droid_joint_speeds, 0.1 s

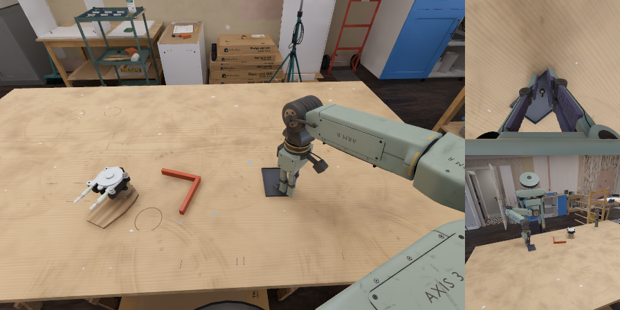R joints 75 107 -98 108 -77 81 167, 660 -189 26, -5 -4 -100, -69 73 0, 16. Torso joints 580. Base. Camera 239 -3 555, 73 -3 -68, -4 -100 0

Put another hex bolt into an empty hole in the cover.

[-0.05, 0.00, 0.00, -0.03, 0.01, 0.01, 0.01, 0.87, 0.000, 0.000, 0.000, 0.00]
